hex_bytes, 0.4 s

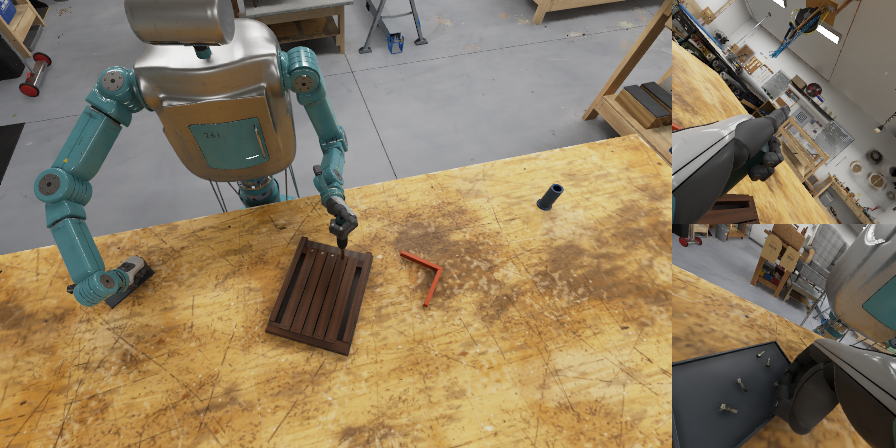R -624 963 433, -14 99 2, 19 0 98, 0, tips 18 39 106, 19 52 108, 7 44 69. L -34 726 425, -44 -8 -89, -90 7 44, 0, tips 65 -95 80, 22 -32 67, 5 -28 65. Base. Camera 961, -2 84 54, 100 3 0

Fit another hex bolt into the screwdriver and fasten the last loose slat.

81A803733800800800FFF7FD8058107FE8108028018017EC7F280D7FB800800800FFF800800800800800800800800800800800800
